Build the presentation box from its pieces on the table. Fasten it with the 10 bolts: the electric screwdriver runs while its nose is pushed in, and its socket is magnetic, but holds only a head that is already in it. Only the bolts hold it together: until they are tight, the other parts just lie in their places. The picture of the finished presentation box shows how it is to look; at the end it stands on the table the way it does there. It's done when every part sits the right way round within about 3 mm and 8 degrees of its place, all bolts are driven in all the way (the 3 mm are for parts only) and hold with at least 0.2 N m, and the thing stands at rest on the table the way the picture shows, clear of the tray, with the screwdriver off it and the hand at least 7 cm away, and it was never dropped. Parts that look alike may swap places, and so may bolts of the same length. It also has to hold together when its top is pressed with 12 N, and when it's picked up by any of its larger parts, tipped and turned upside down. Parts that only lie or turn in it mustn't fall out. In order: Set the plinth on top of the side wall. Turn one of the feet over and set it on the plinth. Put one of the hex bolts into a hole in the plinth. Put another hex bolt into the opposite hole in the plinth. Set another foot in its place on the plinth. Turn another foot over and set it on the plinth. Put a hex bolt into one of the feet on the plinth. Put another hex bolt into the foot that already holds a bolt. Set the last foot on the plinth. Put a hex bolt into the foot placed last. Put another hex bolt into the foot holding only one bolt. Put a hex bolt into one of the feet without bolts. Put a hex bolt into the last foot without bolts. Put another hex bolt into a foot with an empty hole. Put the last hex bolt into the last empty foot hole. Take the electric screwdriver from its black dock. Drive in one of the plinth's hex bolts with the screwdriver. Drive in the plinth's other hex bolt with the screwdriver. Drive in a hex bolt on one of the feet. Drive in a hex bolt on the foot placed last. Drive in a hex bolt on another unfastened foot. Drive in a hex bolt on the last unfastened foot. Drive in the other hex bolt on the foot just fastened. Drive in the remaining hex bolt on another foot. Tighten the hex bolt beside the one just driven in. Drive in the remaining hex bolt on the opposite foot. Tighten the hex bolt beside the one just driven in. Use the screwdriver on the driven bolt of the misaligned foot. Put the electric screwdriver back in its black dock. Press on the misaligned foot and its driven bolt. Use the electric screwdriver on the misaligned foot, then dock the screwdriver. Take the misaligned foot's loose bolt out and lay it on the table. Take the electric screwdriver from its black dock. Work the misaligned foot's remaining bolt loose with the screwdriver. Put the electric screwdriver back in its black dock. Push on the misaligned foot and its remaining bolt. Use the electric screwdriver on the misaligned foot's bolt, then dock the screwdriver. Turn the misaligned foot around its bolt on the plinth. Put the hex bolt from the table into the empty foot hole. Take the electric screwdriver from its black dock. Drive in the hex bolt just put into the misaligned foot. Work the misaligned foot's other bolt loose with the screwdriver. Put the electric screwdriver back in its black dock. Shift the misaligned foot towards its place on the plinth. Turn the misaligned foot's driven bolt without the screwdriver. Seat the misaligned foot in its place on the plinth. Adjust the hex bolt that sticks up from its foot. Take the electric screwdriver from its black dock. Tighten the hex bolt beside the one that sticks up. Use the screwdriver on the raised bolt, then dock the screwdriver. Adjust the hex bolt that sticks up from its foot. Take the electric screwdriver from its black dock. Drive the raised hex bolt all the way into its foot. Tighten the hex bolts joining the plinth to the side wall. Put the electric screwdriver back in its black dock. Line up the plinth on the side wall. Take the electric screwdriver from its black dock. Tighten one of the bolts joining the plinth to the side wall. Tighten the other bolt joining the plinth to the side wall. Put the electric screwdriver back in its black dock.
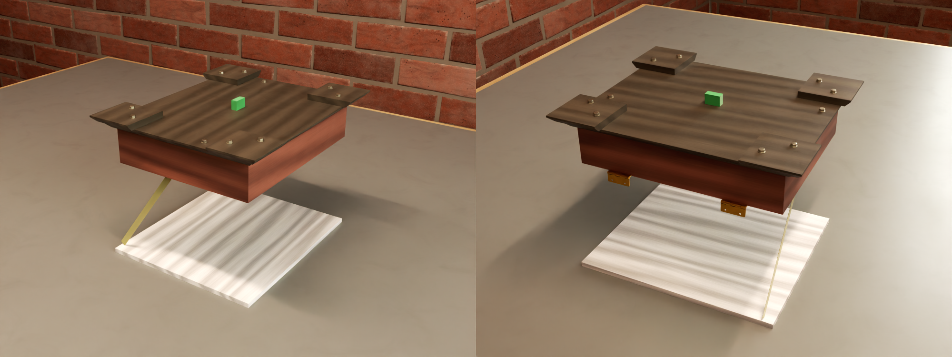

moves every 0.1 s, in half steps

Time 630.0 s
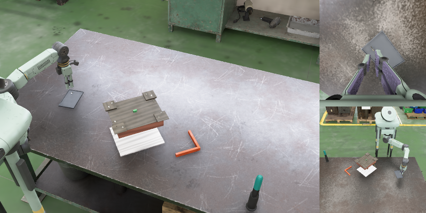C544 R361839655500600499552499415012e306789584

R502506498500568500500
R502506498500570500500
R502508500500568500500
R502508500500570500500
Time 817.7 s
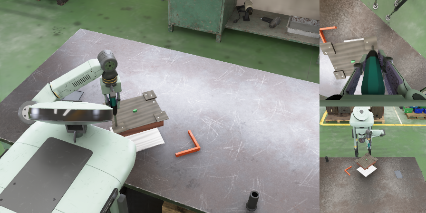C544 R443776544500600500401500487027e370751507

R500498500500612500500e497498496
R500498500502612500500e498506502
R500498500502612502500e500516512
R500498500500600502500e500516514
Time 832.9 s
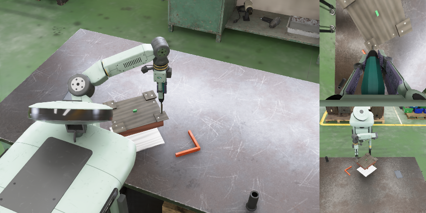C544 R497772561501600500513500599027e415739533

R495514493
R500516498
R500514500
R500508498
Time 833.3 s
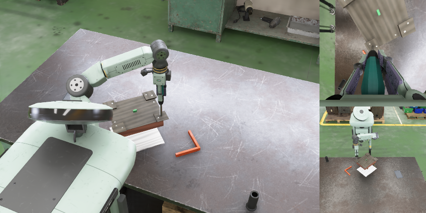C544 R496776560501600500513500599027e413740533

R500506498
hold
hold
R500500502
hold
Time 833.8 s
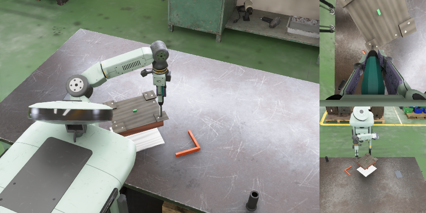C544 R496776560501600500513500599027e413740533

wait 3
R500498500
R500496500
R500492500
R500488498
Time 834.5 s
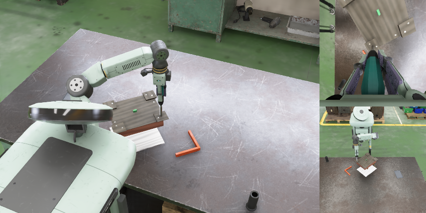C544 R496776561501600500513500599027e413740533

R500486500
R500486500e502502502
R500490502
R499494506
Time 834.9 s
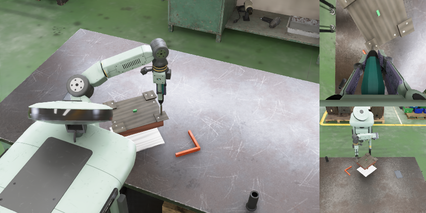C544 R496774561501600500513500599027e414740533

R500496510
R500498512
R500498512
R500498512
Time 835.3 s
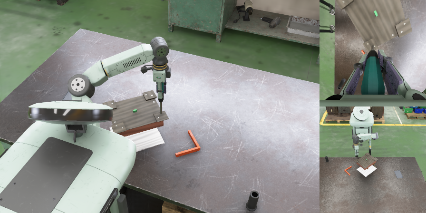C544 R496773563501600499513500599027e415740533

R500498510
R502500510
R501502506
R501504504
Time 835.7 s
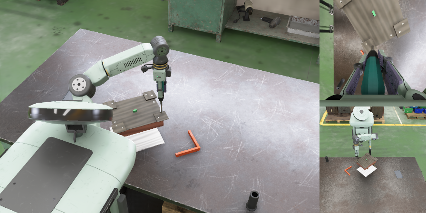C544 R496774565501600500513500599027e416741534

R500506502
R500506500
R500506500
R500508500
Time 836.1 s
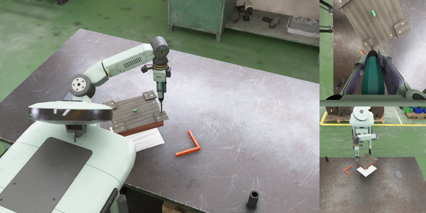C544 R496774565501600500513500599027e415741534

R500508500
R500510500
R500510500
hold
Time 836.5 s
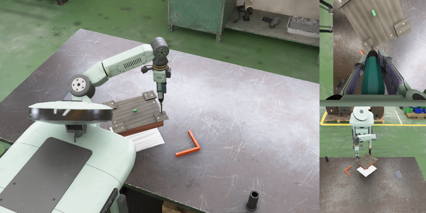C544 R496775565501600500513500599027e415741534

hold
hold
hold
R500508500
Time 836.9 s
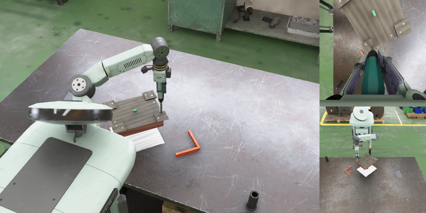C544 R496775565501600499513500599027e415741534

hold
hold
R500506502
hold
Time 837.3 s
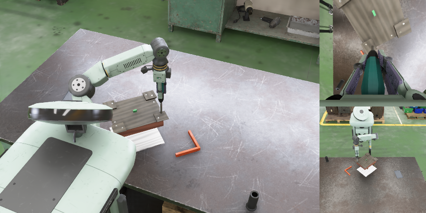C544 R496775565501600500513500599027e415741534

hold
hold
R500508500
hold
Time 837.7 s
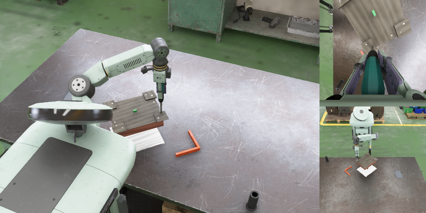C544 R496776565501600500513500599027e415742534

hold
hold
hold
hold
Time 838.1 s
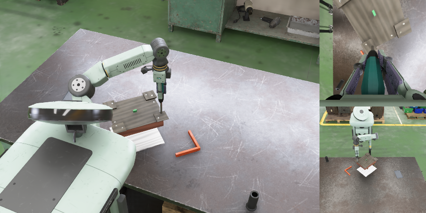C544 R496776565501600500513500599027e415742534

hold
R500508502
hold
hold
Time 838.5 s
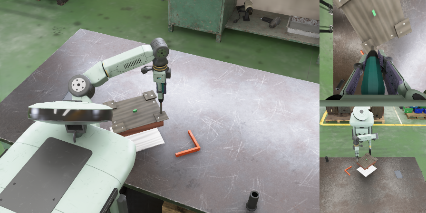C544 R496776565501600499513500599027e415742534

hold
hold
hold
hold
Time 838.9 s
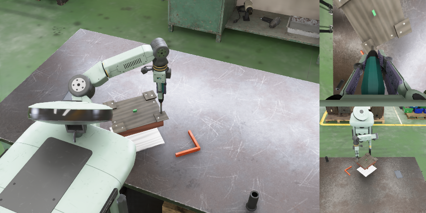C544 R496776565501600499513500599027e415742534

hold
hold
R500504500
R500498500
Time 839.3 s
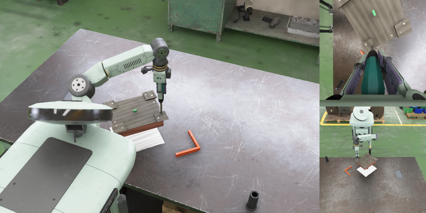C544 R496776565501600499513500599027e415742534

R500496500
hold
hold
hold
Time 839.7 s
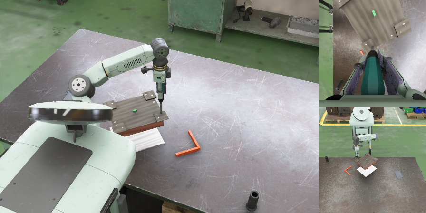C544 R496776565501600499513500599027e415741534

hold
R500502500
R500512500
R500518500
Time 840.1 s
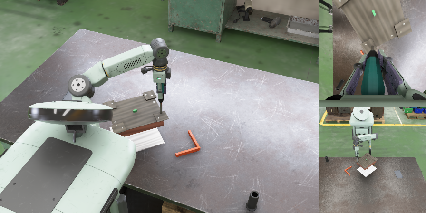C544 R496776565501600500513500599027e415742534

hold
hold
hold
R500510502
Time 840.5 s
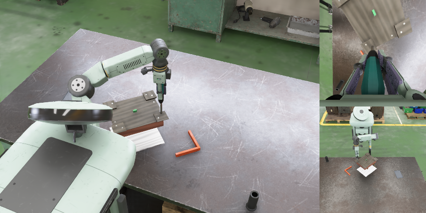C544 R496777565501600500513500599027e415742534

hold
hold
R500510502
hold
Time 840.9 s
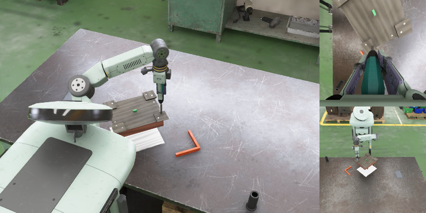C544 R496777565501600500513500599027e415742534

hold
hold
R500504502
R500498502
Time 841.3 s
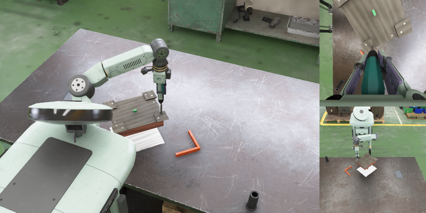C544 R496777565501600499513500599027e415742534

R500492502
R500494500500516500500
R500498500502556500500
R500498498502594500500
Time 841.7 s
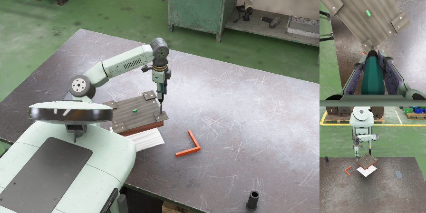C544 R496776565501600499537500593027e415743535

R500498500500610500500e509542527
R500498500500614500500
R500498500500614500500
R500498500500614500500e506518511
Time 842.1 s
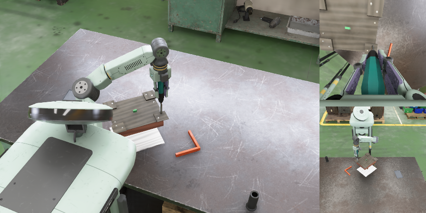C544 R496776565501600499593500538027e417751540

R500498500500610500500e503506506
R500498500500614500500e500498498
R500498500502612500500e502498498
R500498500500612500500e500496498
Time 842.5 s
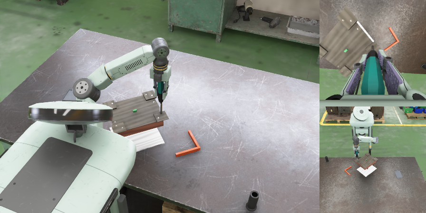C544 R496776565500600499591499459027e418752541

R500498500500612500500e500498500
R500498500502612500500e502504502
R500498500502612500500e500500498
R500498500500612500500e500498500
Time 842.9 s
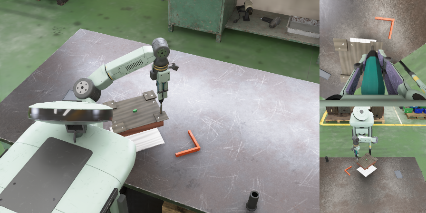C544 R496776565499600499535499406027e418752541

R498498502500612500500e497492496
R500498500500614500500
R500498500500612500500e500498498
R500498500502614500500e500500500
